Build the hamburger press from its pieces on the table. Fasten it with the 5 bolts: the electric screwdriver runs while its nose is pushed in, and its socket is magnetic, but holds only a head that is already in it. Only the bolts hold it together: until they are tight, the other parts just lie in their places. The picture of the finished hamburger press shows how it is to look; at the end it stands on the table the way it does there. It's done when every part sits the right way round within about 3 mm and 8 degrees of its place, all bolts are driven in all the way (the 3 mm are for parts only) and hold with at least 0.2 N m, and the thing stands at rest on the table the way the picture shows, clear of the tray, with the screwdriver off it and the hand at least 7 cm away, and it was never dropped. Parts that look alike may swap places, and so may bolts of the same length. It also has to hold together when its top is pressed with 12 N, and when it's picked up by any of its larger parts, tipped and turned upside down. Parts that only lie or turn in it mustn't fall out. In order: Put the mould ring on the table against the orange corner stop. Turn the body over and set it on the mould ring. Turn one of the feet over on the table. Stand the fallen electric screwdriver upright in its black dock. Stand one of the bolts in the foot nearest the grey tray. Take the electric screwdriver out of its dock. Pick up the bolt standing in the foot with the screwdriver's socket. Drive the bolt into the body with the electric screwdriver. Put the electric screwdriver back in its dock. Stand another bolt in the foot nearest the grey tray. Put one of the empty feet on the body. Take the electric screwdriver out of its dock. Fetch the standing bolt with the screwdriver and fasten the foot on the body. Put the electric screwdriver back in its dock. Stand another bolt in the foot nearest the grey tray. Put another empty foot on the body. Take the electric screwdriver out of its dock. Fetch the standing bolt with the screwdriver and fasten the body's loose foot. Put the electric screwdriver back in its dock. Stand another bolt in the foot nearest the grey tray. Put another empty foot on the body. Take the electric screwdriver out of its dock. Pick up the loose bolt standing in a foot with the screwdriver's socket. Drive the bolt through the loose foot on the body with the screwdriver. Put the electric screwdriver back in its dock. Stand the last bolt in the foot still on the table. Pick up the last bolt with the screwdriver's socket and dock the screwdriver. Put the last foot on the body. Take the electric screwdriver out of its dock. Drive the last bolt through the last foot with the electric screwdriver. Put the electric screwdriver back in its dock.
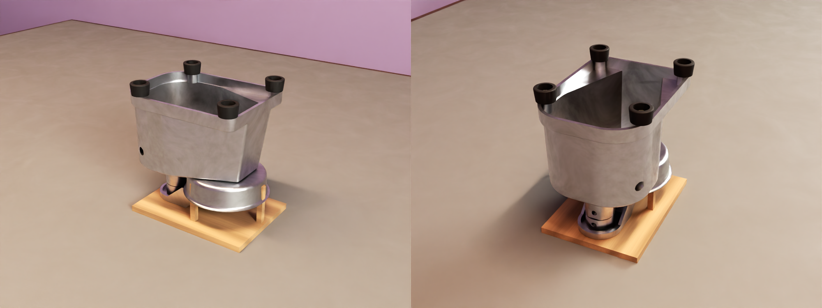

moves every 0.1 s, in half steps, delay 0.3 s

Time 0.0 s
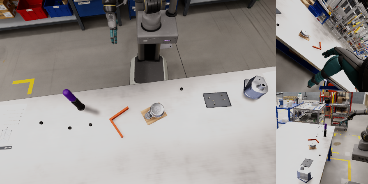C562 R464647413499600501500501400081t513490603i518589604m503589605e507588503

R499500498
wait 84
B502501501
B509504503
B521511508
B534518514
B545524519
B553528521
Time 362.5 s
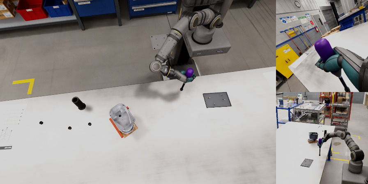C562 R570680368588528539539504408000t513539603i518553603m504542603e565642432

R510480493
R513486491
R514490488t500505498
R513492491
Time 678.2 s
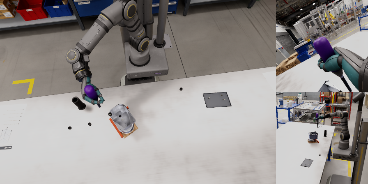C562 R456637314586531459456504410000t515542601i518551604m504539602e482607411

R382520550497518495500
R383524552498516496500e443524499
R390532548498514496500
R403540543499512498500t500504498i500498499
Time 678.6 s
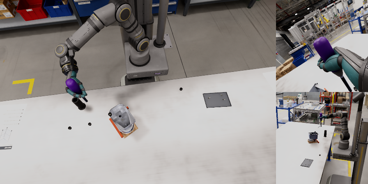C562 R437638322583527451448504415000t515541602i518551604m504539602e476608410

R427546533499510498500
R452548521t500504499
R476540511
hold
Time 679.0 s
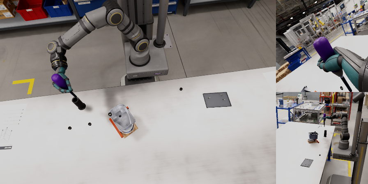C562 R419643330579525444441505419000t515541602i518551604m504539602e466613410

Rt500504499i500498500
hold
hold
hold
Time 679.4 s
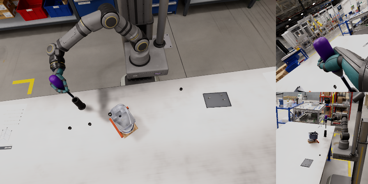C562 R413650332578524442439505421000t515541602i518551603m504539602e462615409

Rt499505498
hold
hold
hold
hold
Rt499504499
hold
hold
hold
hold
hold
Rt499505498
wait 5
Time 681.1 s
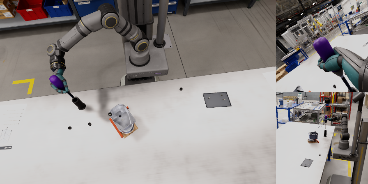C562 R413650332577524441439505421000t514542602i518552604m504539602e462615409

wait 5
Rt498504499
R500500500
R498510501498500501500
R498522501496500500500t498505498
R496542502
R498556501
R498566501
R500570500
R499572498
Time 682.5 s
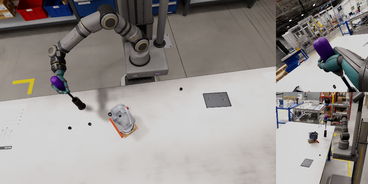C562 R413653333578523441439503421000t514541602i518552604m504539602e461616409

R499572498
R499564498
R501558497
R503550496
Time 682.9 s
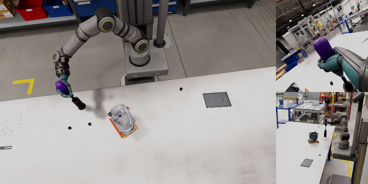C562 R412664333578522441439503421000t514542602i518552604m504539602e457619408

R503544496
R502538499
R500532500
R500524500
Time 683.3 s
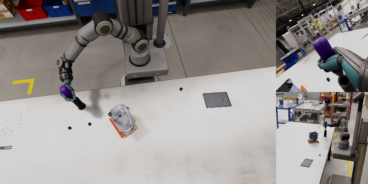C562 R412674332578522441439503421000t514542602i518552604m504539602e453623406

R500518500
R500516500
R502516499
R501518497i500498500
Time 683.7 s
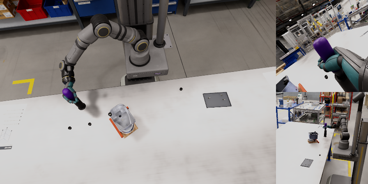C562 R412680332578522441439503421000t514542602i518552604m504539602e451625405

hold
hold
Rt500504498i499497499m500500501
hold
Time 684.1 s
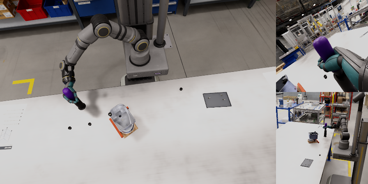C562 R412680333577524441439502421000t514542602i519552604m504539602e451625405

hold
hold
hold
hold
R503510496
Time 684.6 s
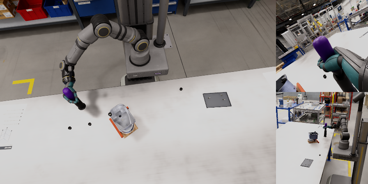C562 R412681333577525441439502421000t515542601i518551604m504540604e451626405

R504506495
R507504496
R509502495
R510502497t499504499
R509502495
R510502497
R510502497
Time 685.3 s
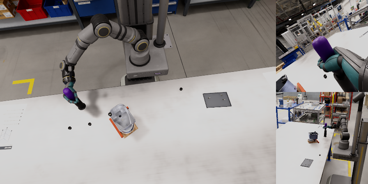C562 R413681333577524441439502421000t515542601i518551604m504540604e451625405

R507502496
R504502495
R502500495
R501500493
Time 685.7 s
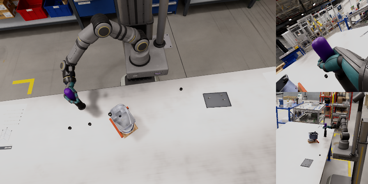C562 R414680332577523441439503421000t514541602i518551604m504540604e452625405

R500502496t500505498
R499502498
R500502500
R501500502
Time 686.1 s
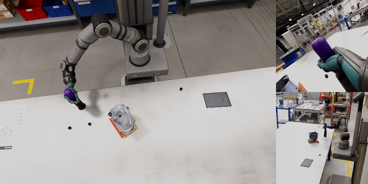C562 R414680332577523441439503421000t514541602i518551604m504540604e452625405

R504500503
hold
hold
R500500500
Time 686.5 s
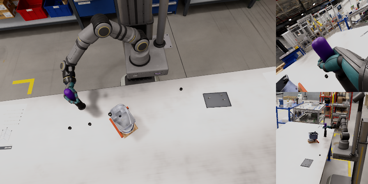C562 R414680332577523441439503421000t515542601i518551604m504540604e452625405

hold
R497500499
R498502496
R497502495
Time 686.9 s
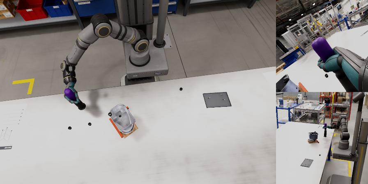C562 R414681332578523441439503421000t515542601i518551604m504540604e452625405

R500502496t501504498
R501502497
R504502498t501504499
R504502498
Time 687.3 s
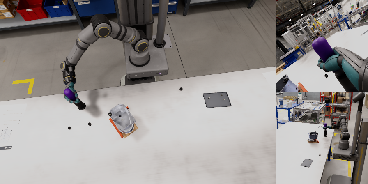C562 R413681332578522441439503421000t515542601i518551604m504540604e451625405

hold
hold
R502500499t500505498
hold
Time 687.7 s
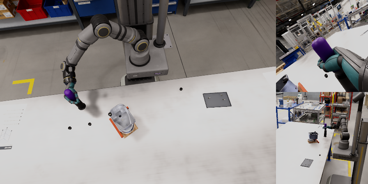C562 R413681332578522441439503421000t515541602i518551604m504540604e451625405

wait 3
R502500499t500504499
Rt500501500i500499500
Rt500499500i500501500m500501500
R502500499497500499500t500499500m500502500
Rt500499500i500502500m500503500
Rt500498500i500503500m500503500
Rt499493501i500506501m500507501
R503500496t498481502i500514501m500515501
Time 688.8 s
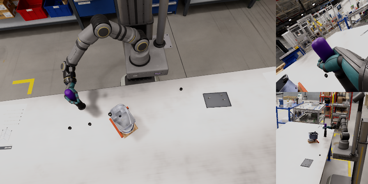C562 R414682332578522441439503421000t515540602i518553604m504541603e451625405

Rt498471501i500522500m500518501
Rt499474501i500522500m500519501
Rt499478501i500519500m500522501
Rt499482501i500512500m499521501
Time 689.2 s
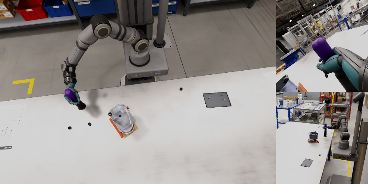C562 R414682332578521441439502421008t514533603i518560605m504548604e451626405

Ri500506499
Ri500501500
R502500499i500498500
R492498507i500498500
